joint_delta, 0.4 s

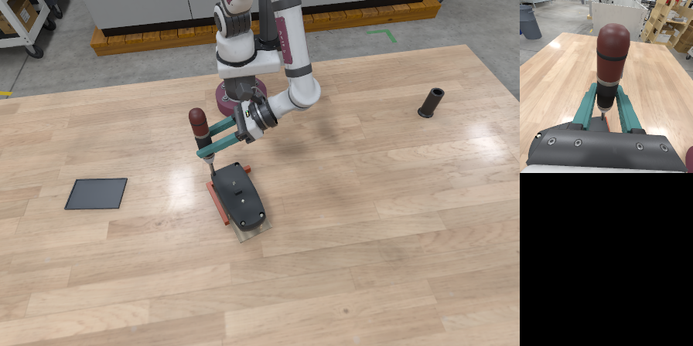R joints -19 32 119 -91 91 -55, 338 -109 196, 5 -91 -42, -100 -6 0, 34. Camera 769 -24 697, -56 5 -83, 14 99 -3

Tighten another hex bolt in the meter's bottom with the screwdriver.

R503494502502495500466
